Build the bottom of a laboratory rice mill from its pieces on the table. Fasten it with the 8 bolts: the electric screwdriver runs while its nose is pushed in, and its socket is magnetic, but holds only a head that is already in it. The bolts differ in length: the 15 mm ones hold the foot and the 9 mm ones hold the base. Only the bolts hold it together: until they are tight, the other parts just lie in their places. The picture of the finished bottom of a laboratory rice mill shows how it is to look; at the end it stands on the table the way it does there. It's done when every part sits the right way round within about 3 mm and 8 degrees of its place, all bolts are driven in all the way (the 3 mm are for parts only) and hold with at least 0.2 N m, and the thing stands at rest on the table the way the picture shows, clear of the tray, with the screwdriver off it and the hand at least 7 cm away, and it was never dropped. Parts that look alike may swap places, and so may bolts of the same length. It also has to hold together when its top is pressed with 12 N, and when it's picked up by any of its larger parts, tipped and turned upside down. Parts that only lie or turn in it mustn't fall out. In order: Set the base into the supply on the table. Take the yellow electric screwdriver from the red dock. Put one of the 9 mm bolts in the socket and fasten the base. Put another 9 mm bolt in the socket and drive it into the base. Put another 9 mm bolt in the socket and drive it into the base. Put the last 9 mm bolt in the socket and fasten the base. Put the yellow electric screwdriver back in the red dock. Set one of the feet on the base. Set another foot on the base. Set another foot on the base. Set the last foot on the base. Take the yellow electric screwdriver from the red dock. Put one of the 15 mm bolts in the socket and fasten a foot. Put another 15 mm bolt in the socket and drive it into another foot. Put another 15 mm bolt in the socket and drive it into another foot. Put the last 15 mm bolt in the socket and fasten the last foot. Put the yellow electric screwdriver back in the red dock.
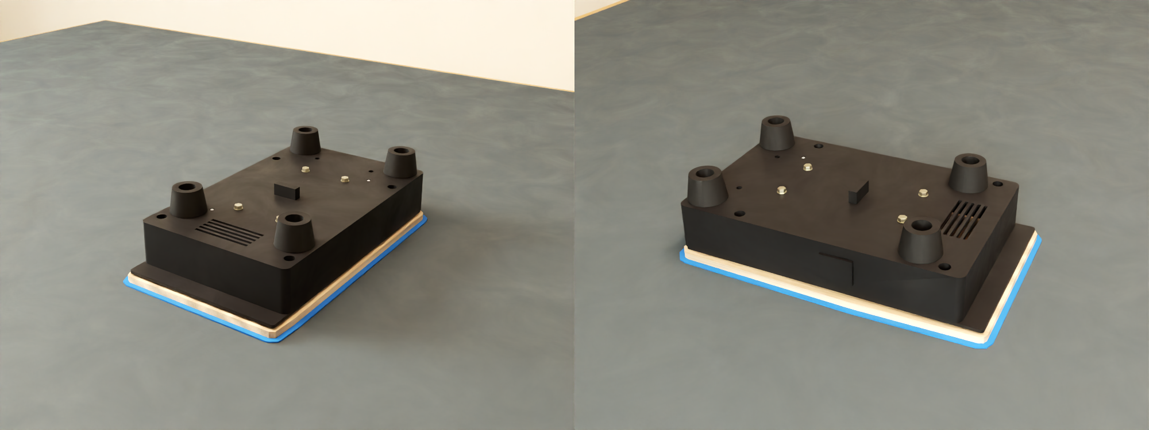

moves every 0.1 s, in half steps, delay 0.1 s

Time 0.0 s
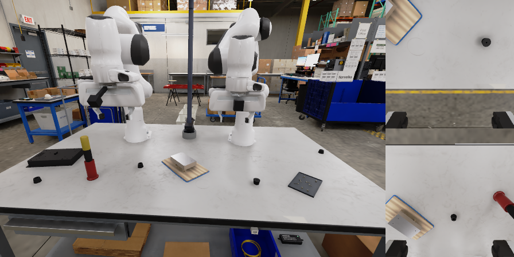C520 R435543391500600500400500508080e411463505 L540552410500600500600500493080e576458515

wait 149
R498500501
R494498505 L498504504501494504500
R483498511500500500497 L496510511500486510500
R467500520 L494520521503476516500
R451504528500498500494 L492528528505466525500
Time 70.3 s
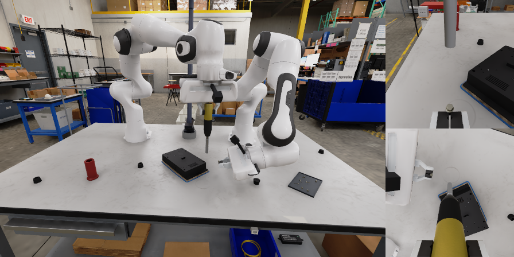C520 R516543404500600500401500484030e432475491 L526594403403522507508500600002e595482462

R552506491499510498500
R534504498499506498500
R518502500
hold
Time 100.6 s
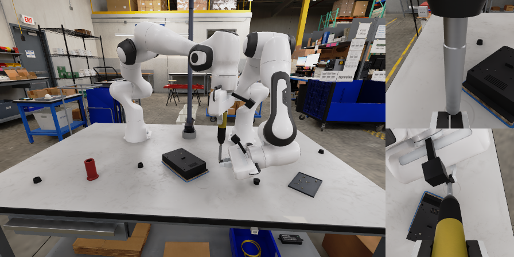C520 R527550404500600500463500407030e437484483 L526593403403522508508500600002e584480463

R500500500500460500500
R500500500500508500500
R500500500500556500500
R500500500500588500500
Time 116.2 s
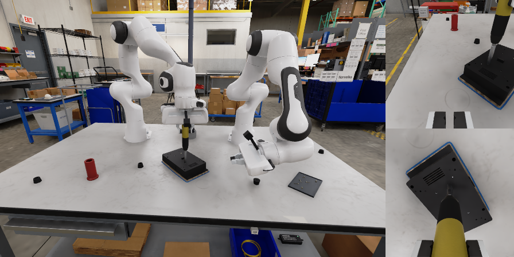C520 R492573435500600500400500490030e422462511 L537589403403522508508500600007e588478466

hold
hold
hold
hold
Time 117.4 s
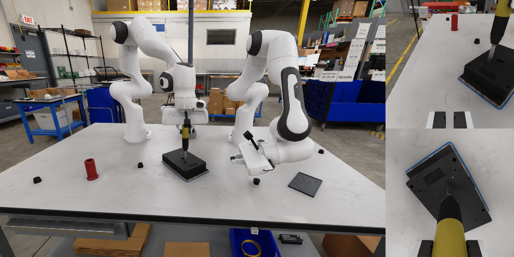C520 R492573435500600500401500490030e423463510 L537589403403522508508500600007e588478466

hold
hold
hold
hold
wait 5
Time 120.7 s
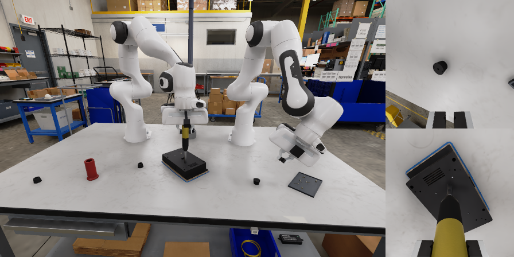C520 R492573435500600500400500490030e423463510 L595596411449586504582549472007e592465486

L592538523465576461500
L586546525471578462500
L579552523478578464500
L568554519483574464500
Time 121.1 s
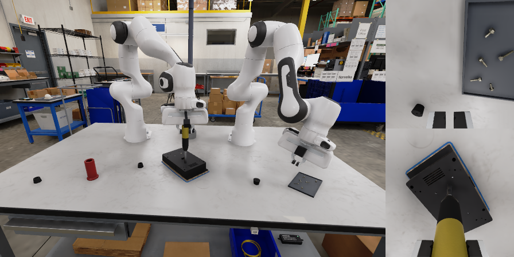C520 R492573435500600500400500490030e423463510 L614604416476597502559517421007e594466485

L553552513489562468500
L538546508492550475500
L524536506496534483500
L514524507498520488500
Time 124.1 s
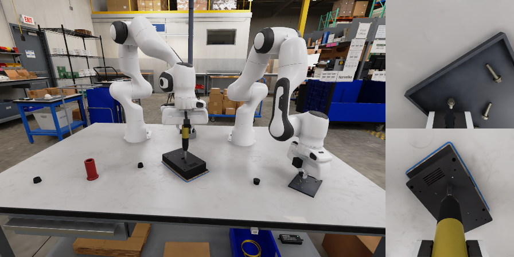C520 R492573435500600500400500490030e423463510 L625620418499600500515501401007e597474472

L499506498
L499506498
hold
hold
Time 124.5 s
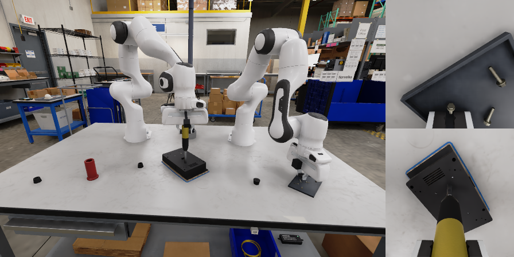C520 R492573435500600500400500490030e423463510 L625621418499600500515500401007e598475471

hold
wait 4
L500500500500500500493
hold
hold
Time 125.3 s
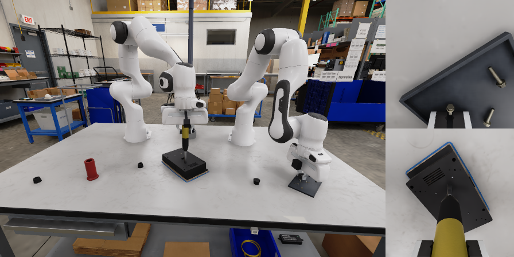C520 R492573435500600500400500490030e423463510 L625621418499600500515500401002e598475471

hold
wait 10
R498510501
R498508501 L500494500
R498500501 L499486498500496503500
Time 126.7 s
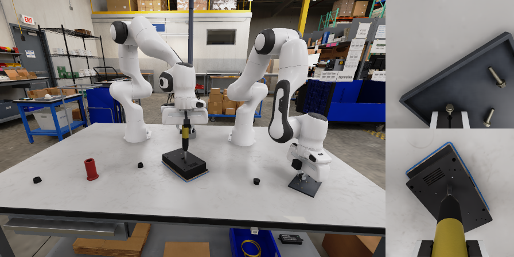C520 R492573435500600500400500490030e423463510 L625621418499600500515500401002e598475471

R500488500 L493472498501486507500
R503474497 L486460496502472512500e486476530
R507454489 L474444490504460517500
R513434479 L457436489509446524500
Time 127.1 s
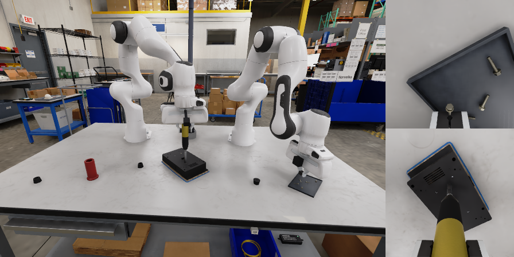C520 R492571435500600500400500490030e422462512 L623616418495600500526501403002e597472475

R523426471 L439432486514434530500
R535426463 L423438483519426536500
R547432450 L412448479525424536500
R557444437 L407458479531424537500
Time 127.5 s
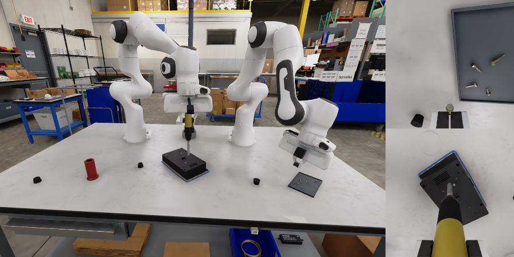C520 R496557429500600500400500490030e422462512 L611603415474597502565519426002e593466485

R566456429 L400466479536426537500
R572468427 L397472482541430536500
R576478432 L392480483545432535500
R575486440 L389486483551434536500
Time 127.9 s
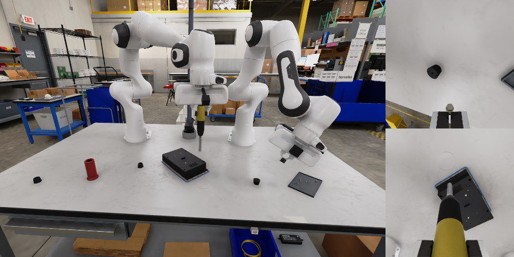C520 R510547415500600500400500490030e429469499 L591595411449586504583550478002e591465486

R567492452 L389490483553438536500
R553496464 L392490483558442535500
R537500479 L392490483562446534500
R524500491 L392494486567450533500
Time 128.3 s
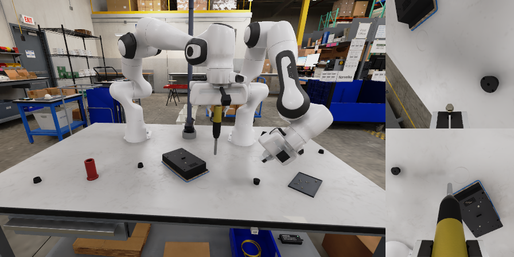C520 R523545404500600500400500491030e438480488 L568593407427569506565566538002e589467481

R512500498 L393496487569454533500
L397500489572458534500
L401506491572464534500
R500496500 L408512493567470530500
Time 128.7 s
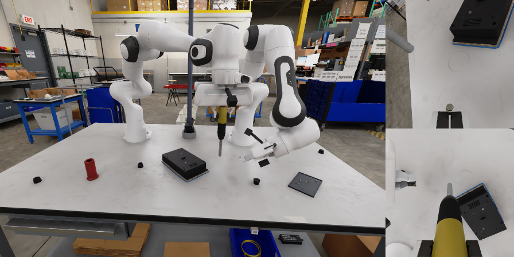C520 R526545403500600500400500490030e440483487 L546591405412546507530545584002e586472473

L421514495557478525500
L438510497545486520500
L457508499531492513500
L476506499519494507500
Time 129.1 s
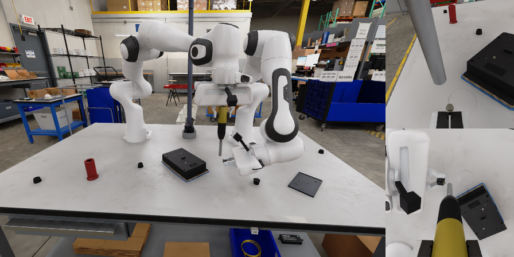C520 R526545403500600500400500490030e440482487 L529593404404526508510508599002e585479465

L490504500
hold
hold
hold
hold
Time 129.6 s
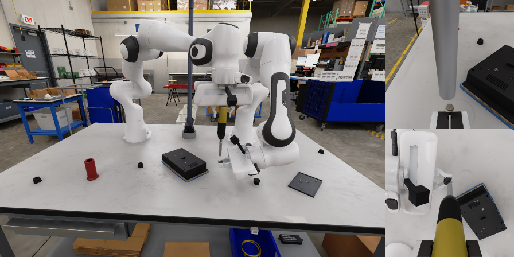C520 R526545403500600500400500490030e440482487 L526594404403523507507500600002e584481463

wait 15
R498500501
R497506503
R494514502
R496518501
R497518500
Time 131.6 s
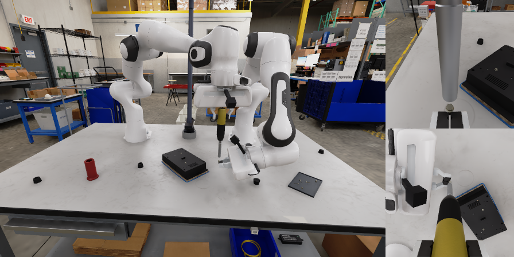C520 R526547404500600500400500490030e440482487 L526594404403523507507500600002e584481463

R499514498
R499510498
R500506500
R500504500
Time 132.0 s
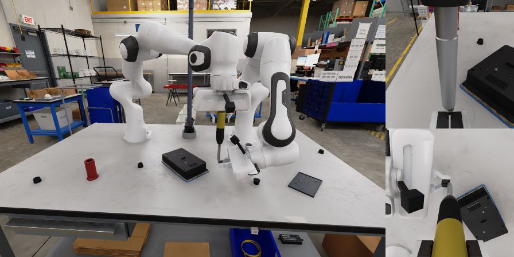C520 R525550403500600500400500490030e440482486 L526594404403523507507500600002e584481463

R500502500
R500500500498488501500
R500500500498450501500
R500500500500416500500e487504487
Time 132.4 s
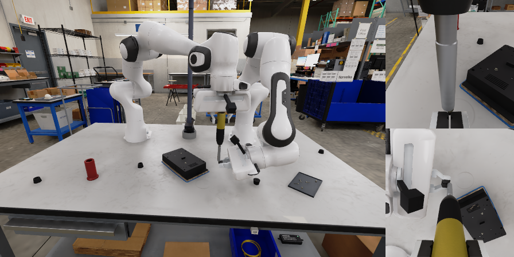C520 R525551403500600499402500483030e440482486 L526594404403523507507500600002e584481463

R500500500500404500500
R503500500500404500500 L500498500501500502500
R504502502500402500500
R501502502500402500500
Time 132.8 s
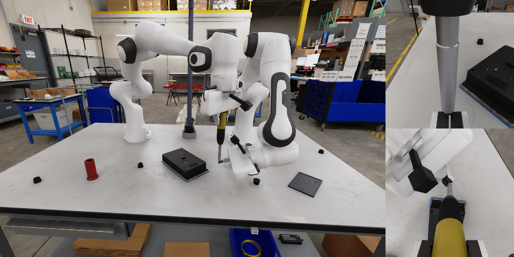C520 R526551403500600499437499422030e438483484 L526594404403522507507500600002e584481463

R500502500500402500500
R500502500500416500500
R498502501500452500500
R498502501500498500500
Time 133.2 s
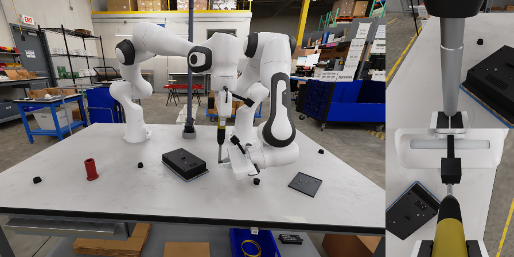C520 R526551403501600499497499400030e436484482 L526594404403522507507500600002e584481463

R501502502501548502500
R503504500501582502500
R500504500500596500500
R499504498500598500500
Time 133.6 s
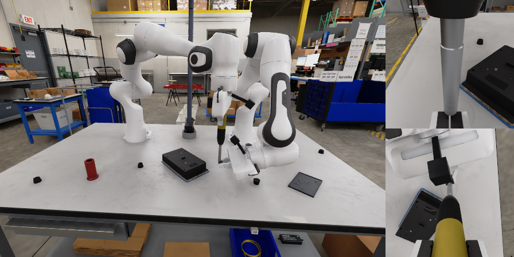C520 R526551404500600499459499409030e437484483 L526594404403522507507500600002e584481463

R499502498500600500500
R500504500500600500500
R500502500500598500500
R500504500500586500500
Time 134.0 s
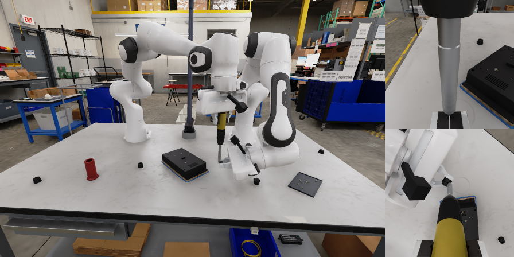C520 R526551403500600500408500460030e439483485 L526594404403522507507500600001e584481463

R501504502500550500500
hold
hold
R500504500
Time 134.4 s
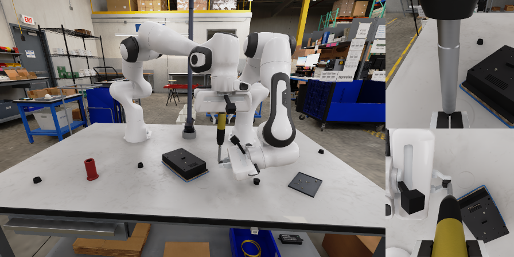C520 R526551404500600499400500490030e440483486 L526594404403522507507500600002e584481463

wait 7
R498502501
R498498501
R498492501
R500486500
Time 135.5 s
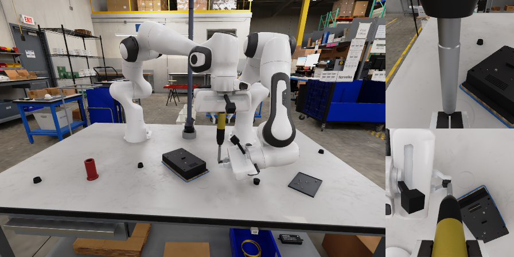C520 R526551404500600499400500490030e440482486 L526594404403522507507500600002e584481463

R500480500
R502478499
R502484499
R500490497 L500502500
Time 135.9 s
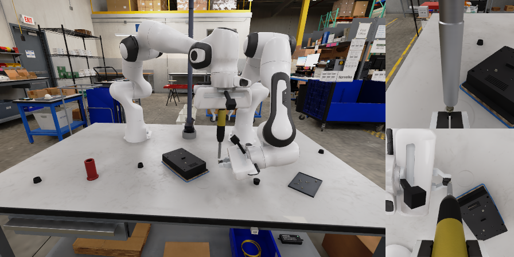C520 R526548404500600500400500490030e440482487 L526594403403522507507500600002e584481463

hold
hold
R500498500
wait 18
R500502500
R500508503
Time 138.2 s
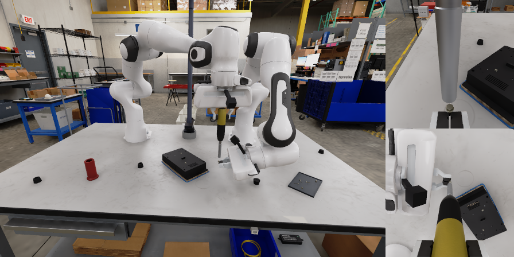C520 R526547403500600500400500490030e440482487 L526594403403522507507500600002e584481463

R498512501
R497512500
R499508498
R500504500
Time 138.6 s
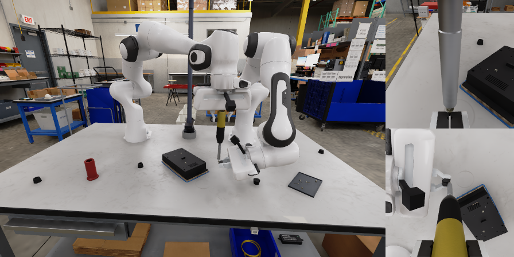C520 R525550404500600500400500490030e440482486 L526594403403522507507500600002e584481463

R500502500
R500504500
R500504500
R501504502500498500500
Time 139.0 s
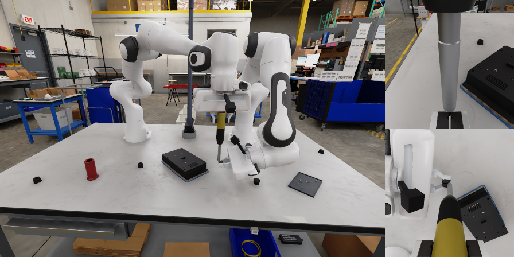C520 R526551403500600500400500490030e440482486 L526594403403522507507500600002e584481463

R500500500500468500500
R498500501500428500500
R498500501500406500500 L500498500
R501498502500404500500
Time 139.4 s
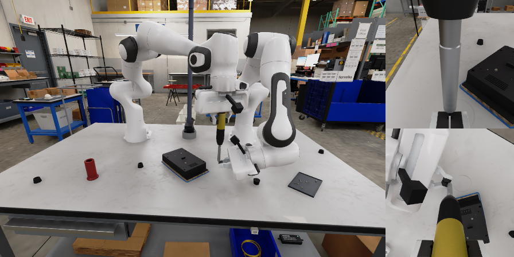C520 R525551403500600500410500457030e439482486 L526594404403522507507500600002e584481463

R503498500500404500500
R501498502502404499500
R501498502502402499500
R501500502502404499500
